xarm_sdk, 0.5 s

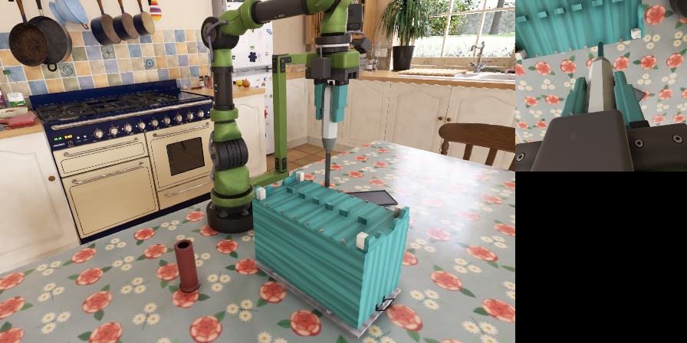R 288 84 354, 1 0 -100, -100 -10 -1, 32. Camera 718 -415 500, -75 53 -39, 59 80 -5
arm.set_servo_cartesian([288.0, 84.4, 353.6, -179.6, -0.1, -84.5])
arm.set_gripper_position(287)

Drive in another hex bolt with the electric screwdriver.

arm.set_servo_cartesian([288.1, 84.3, 349.7, -179.8, 0.1, -84.6])
arm.set_gripper_position(4)
